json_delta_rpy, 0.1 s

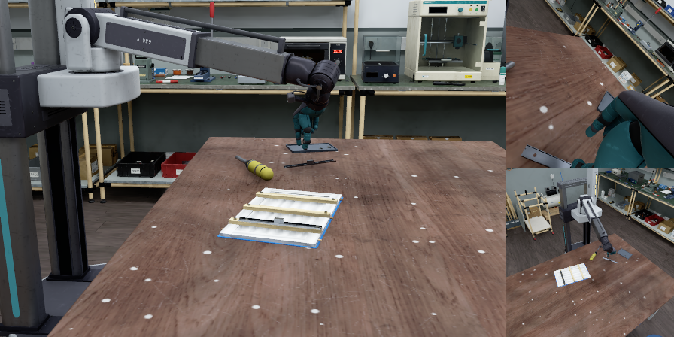R 670 -89 822, -1 1 -100, -34 94 2, 16, tips 15 23 122, 15 72 123, 6 37 87, -8 32 79, -18 32 71. Base. Camera 660 -1649 1165, -8 96 -26, 100 8 0

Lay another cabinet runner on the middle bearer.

{"arm": {"position": {"x": 2.0, "y": -1.7, "z": 0.1}, "rotation": {"roll": -0.7, "pitch": -0.1, "yaw": -3.6}, "grip": 0.18}}
